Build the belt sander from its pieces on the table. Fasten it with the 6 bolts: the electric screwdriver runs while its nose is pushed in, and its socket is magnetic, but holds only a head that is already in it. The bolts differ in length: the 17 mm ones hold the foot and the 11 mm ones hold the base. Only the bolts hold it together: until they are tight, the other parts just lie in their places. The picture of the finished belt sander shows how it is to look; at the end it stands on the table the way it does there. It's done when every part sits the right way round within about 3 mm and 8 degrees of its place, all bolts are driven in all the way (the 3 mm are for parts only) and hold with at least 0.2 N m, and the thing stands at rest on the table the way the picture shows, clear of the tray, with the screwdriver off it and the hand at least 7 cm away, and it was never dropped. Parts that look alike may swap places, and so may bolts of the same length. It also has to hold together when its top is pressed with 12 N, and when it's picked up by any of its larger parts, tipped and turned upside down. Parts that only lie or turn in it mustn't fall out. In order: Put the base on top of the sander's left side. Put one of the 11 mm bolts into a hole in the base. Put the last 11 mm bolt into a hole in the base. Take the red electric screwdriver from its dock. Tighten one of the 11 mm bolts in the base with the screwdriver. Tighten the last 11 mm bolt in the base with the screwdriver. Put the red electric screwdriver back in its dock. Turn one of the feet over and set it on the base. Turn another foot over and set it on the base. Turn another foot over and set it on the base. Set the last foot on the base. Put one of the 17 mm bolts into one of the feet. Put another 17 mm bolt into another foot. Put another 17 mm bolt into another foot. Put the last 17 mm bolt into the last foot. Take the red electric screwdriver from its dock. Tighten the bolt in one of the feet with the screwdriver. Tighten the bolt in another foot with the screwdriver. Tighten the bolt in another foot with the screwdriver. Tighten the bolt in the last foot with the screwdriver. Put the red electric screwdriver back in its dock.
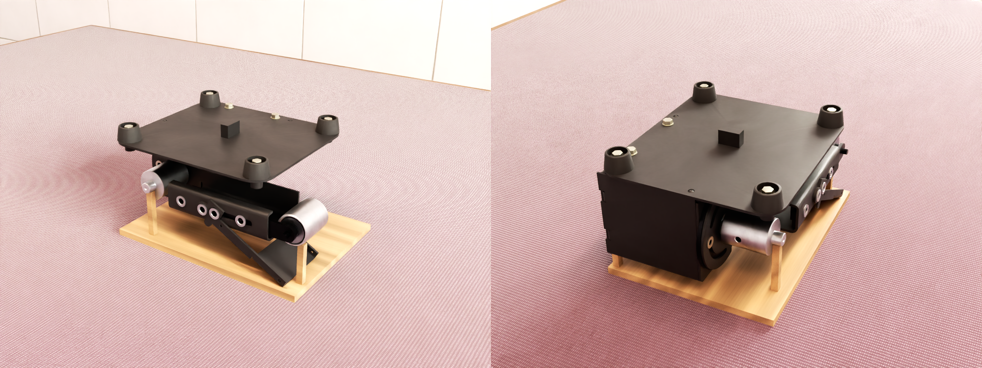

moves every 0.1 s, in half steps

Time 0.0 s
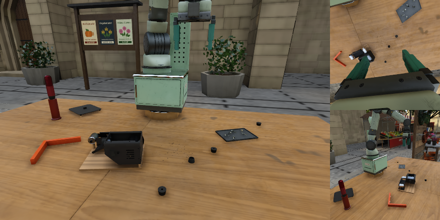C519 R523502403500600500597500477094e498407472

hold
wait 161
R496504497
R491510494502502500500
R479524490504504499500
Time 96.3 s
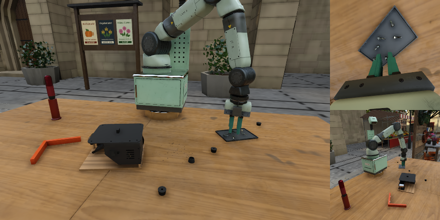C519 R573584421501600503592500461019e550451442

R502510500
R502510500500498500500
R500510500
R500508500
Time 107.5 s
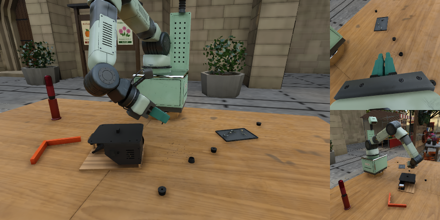C519 R499556387575557534540503408008e458456418

R410496461511526472500
R408498459511524472500
R406498456509524473500
R404498456507524473500
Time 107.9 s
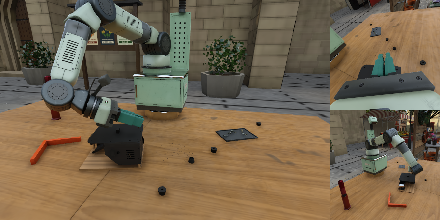C519 R483555380588541525526503403008e443471419

R408500457505526472500
R416506460505524472500
R430516469504518478500
R453524479503512486500
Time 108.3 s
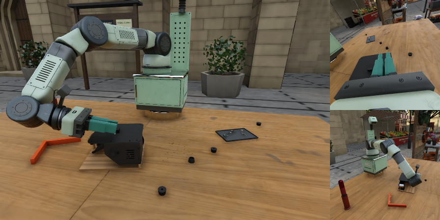C519 R464557371597523511510504401008e433490422

R480522488501506494500
R495516495
hold
R502502500500500500500
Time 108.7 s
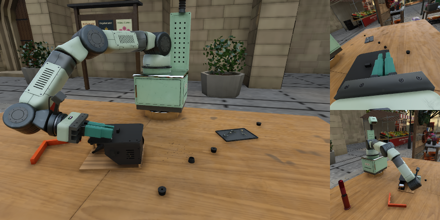C519 R463559370597521509508504400008e433496423

hold
R500500500
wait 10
R500502500
R498506500
R498508500
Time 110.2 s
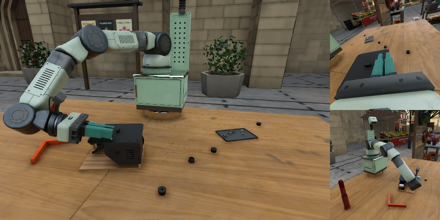C519 R463560370597521509508504400008e433497423

R498508500
R500506498
R502506500
R502506500
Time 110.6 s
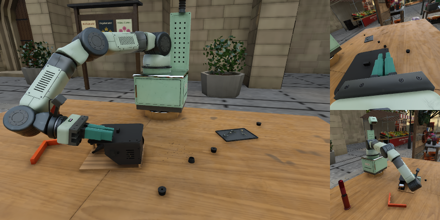C519 R462561370597521509508504400008e433498423

R500500500
hold
hold
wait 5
R502500500
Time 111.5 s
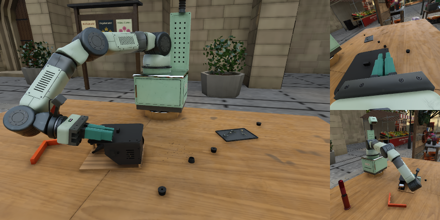C519 R462561370597521509508504400008e433498422

R504502503
hold
hold
R498502502
hold
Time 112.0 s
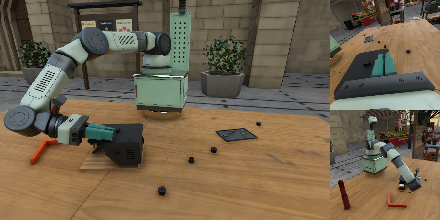C519 R463561370597521509508504400008e433498423

R496504501
R496502499
R498502498
hold
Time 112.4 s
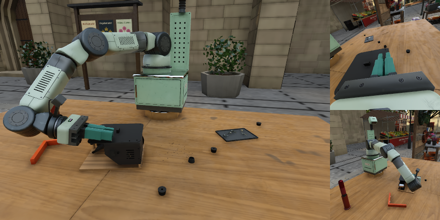C519 R462561370597521509509504400008e433499423

R501502496
R503502496
hold
R504502501
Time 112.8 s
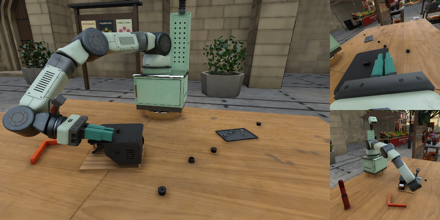C519 R462561370597521509509504400008e433499422

hold
R504500503
R504502503
R502502502
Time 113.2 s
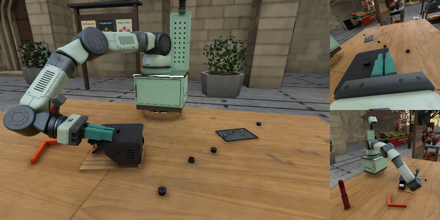C519 R462561370597521509508504400008e433498423

hold
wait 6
R504502503
R506502503
hold
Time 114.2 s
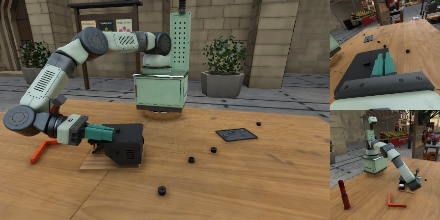C519 R462561370597521509508503400008e433498423

R503502505
R499502504
R495502503
R496502501
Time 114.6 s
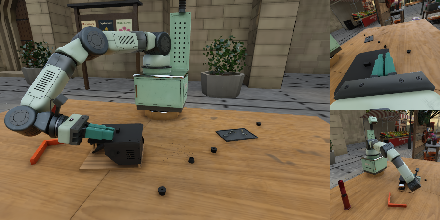C519 R463561371597521509508504400008e433498423

R496504499
R496502497
R497502495
R499502494
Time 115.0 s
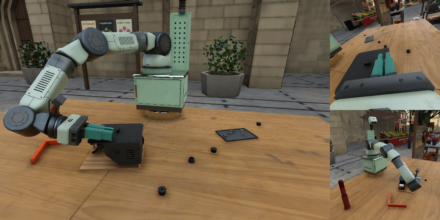C519 R462561370597521509509504400008e433499423

hold
R501502496
R503500496
R504500499
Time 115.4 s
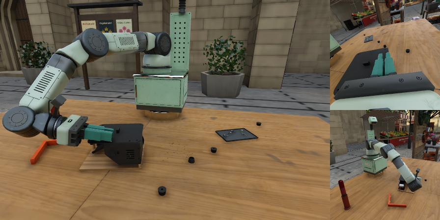C519 R462561370597521509509504400008e433499422

hold
R506500501
R506502501
R506502503
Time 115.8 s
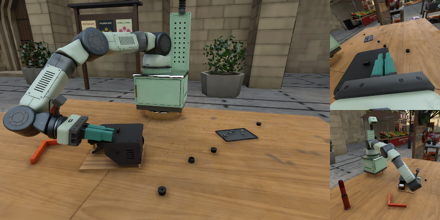C519 R462562370597522509508504400008e433498422

hold
R504502503500500498500
R502502502
hold
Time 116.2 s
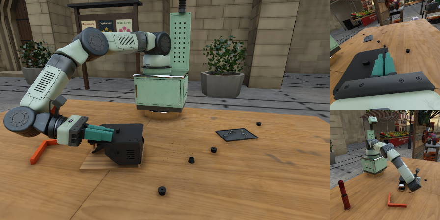C519 R462562370597521508508503400008e433499423

hold
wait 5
R500502500
hold
R500504500
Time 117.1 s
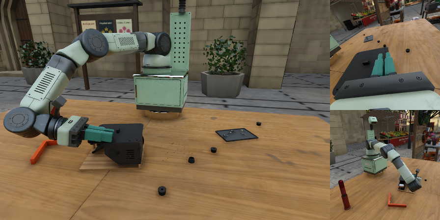C519 R462562370597521509508504400008e433500423

R500504500
R500506500
hold
hold
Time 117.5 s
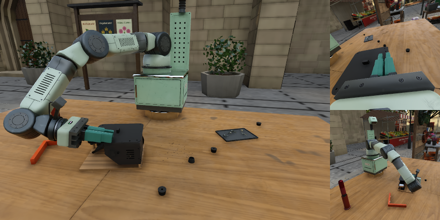C519 R462563370597521509508504400008e433500422

R500500500
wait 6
R500500500500500500515
R500500500500500500510
hold
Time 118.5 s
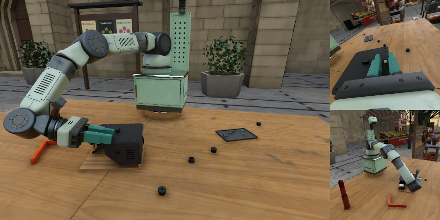C519 R462563370597521509508504400023e433500422

hold
hold
hold
R500494500500500500514
R498480502
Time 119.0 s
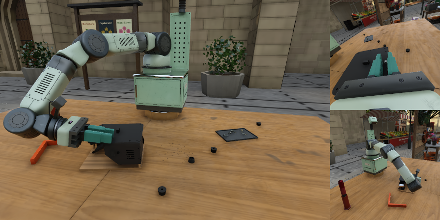C519 R462562370597521509508504400024e433500423

R494468501
R490462498
R491470496
R494484497
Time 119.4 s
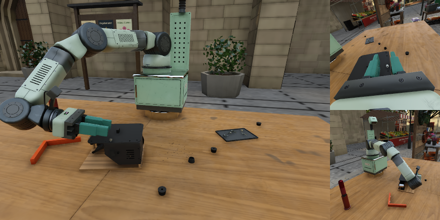C519 R460556370597521509508504400032e432495423

R498496500
hold
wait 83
R500500500500500500494
R504500503500496502500
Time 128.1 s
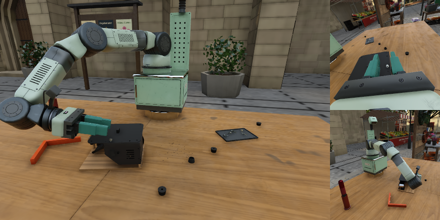C519 R460555370597521509508504400032e432494423

R509500506500492502500
R519498510499484504500
R528498515499476506500
R537498519498468510500
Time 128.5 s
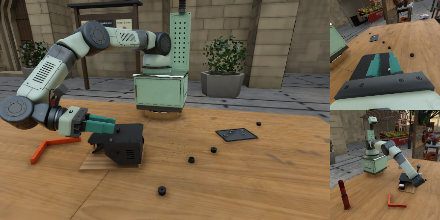C519 R465555372595524521521504402026e435493421

R545498520498462512500
R549498521496460511500
R549500523494460509500
R548502525494460509500
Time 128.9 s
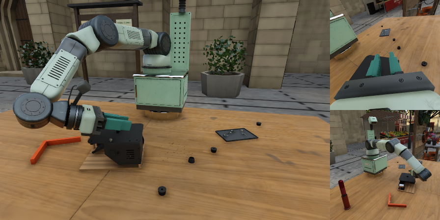C519 R475555377583532546547503412026e445490415

R547502523494460511500
R545502522494460511500
R545502522492460509500
R543502522492462509500
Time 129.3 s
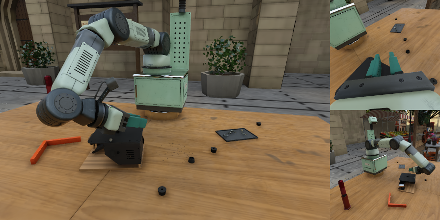C519 R484555382565540565570503428026e456485410

R543502522492462509500
R543500522491460506500
R543502520491460506500
R543504520489460506500
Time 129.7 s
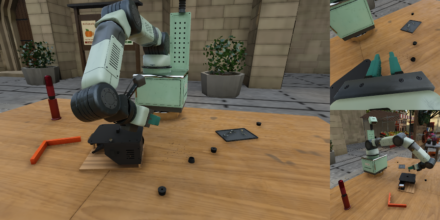C519 R491556386546547576585503447026e467480407

R541506520489460504500
R540506517489460504500
R540508517489460504500
R540508517489462504500
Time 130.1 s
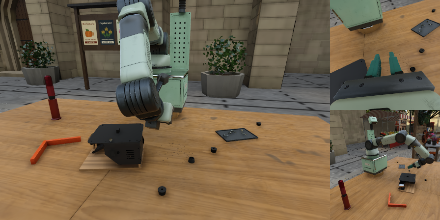C519 R501557390518555582597503476026e479475406

R540508517489462502500
R538508517490462500500
R537506519488460500500
R539506519488460500500
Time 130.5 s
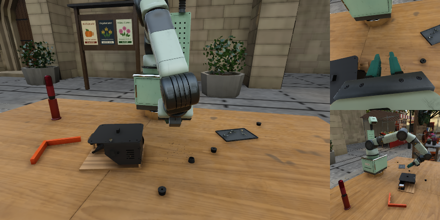C519 R508559394496561579600502504026e490470406

R539508519488460500500
R538510517488460498500
R536508517489460496500
R536508517489460496500
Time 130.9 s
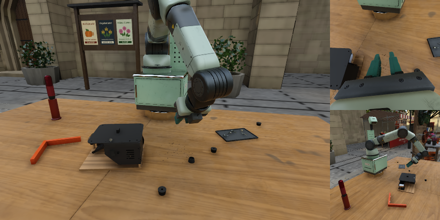C519 R516561398476568569595502532026e501465409

R536510517489462496500
R536510517489462496500
R534508516491462494500
R536506517491460492500
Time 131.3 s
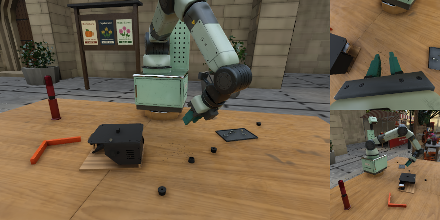C519 R523563401461574555583502556026e510461412

R534506514491460492500
R536508517491460492500
R535508519491462492500e527480517
R533510518492462490500
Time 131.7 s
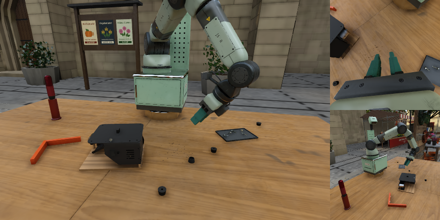C519 R530564405452579538564501577026e517457416

R535510519494460491500
R536508517494460491500
R536508517494462489500
R534508516496462489500
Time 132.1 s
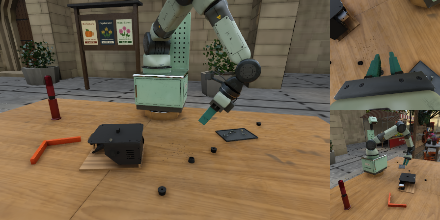C519 R537566409450584521541501591026e522453420

R533508518496460489500
R534508516496460489500
R534510514498462487500
R536510515498462487500
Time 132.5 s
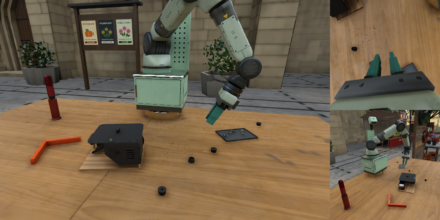C519 R544568412453588506514501599026e527450424

R536508515500462488500
R536508517500460488500
R534508516500460488500
R535508519500460488500
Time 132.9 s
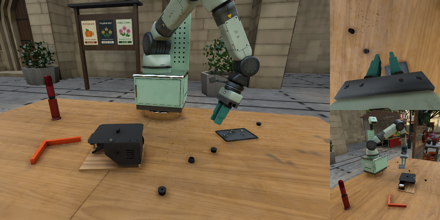C519 R551570415461592493485501599026e530448427

R536510517502462488500
R538512517504462491500
R538512517504462491500
R538512517504460489500
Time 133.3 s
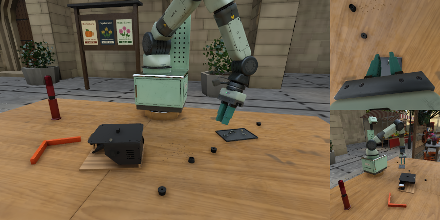C519 R559572419471595486459501591026e533448429

R538512517506460489500e500504498
R538514517508462489500
R537514519508462491500
R539514519508462491500
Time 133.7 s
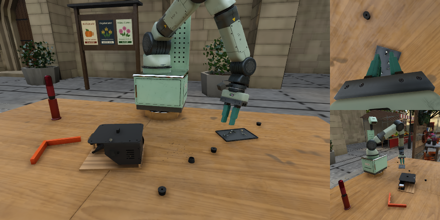C519 R567575423481597484435500576026e533449429

R541516520508460491500
R541518520508460491500
R543518522510460492500
R543516520509460494500
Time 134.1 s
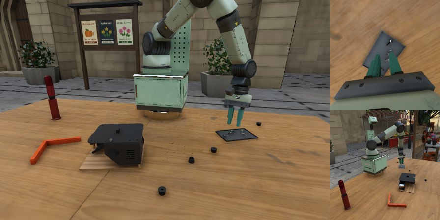C519 R575579427491599487416500555026e535452428

R541516518509462494500
R541516518511462494500
R538518517511462496500
R538516517511464496500
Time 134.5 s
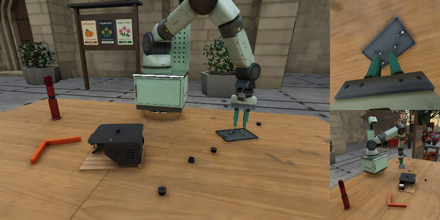C519 R583582431497600493405500530026e536458425

R532514516509468498500
R522510512507478497500
R515508507504486499500
R508504503
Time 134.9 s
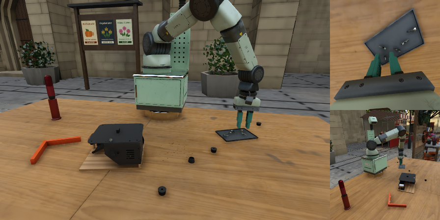C519 R587584433499600497401500516026e537463423

R504502501500498500500
hold
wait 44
R500500500500500500486
R500504500500496500500
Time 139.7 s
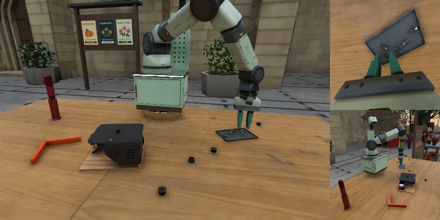C519 R588584433499600497401500516026e537463423

R500510500500492500500
R500512500500490500500
R502512502500488500500
R502512502
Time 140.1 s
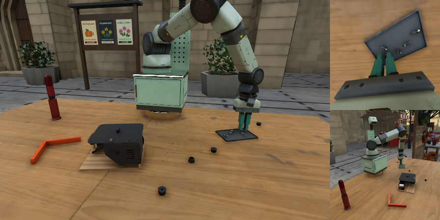C519 R588586433499600497401500510012e538465423

R500512500500494500500
R500512500
R500512502
R500508502
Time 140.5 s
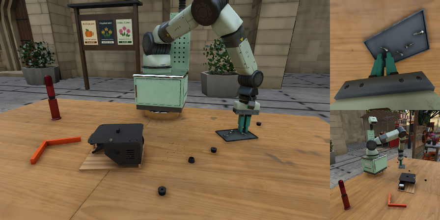C519 R588589433500600497400500506012e538467422

R498506500
hold
R498504500
hold
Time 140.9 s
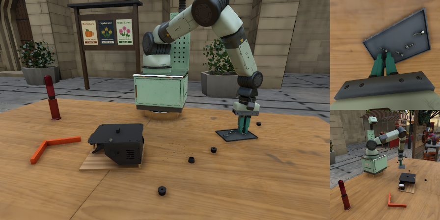C519 R588589433500600497400500506012e539467422

R500504500
R500500500
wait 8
R500498500
hold
R500498498
R499500496
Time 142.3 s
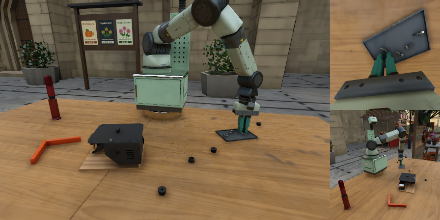C519 R588589433500600497400500506012e539467422

R499500494
hold
hold
hold
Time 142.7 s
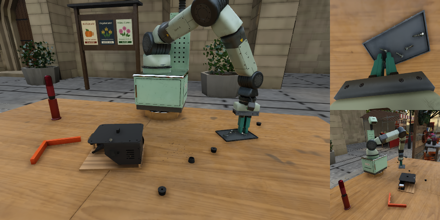C519 R588589432500600497400500506012e538467422

hold
hold
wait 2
R500502500
hold
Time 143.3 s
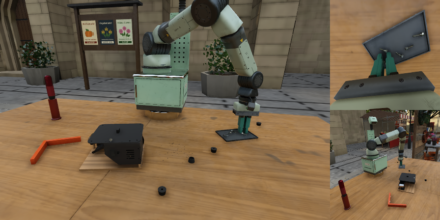C519 R588590432500600497400500506012e538467422

R500504500
hold
R500500500
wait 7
R500500500500500500488
hold
hold
hold
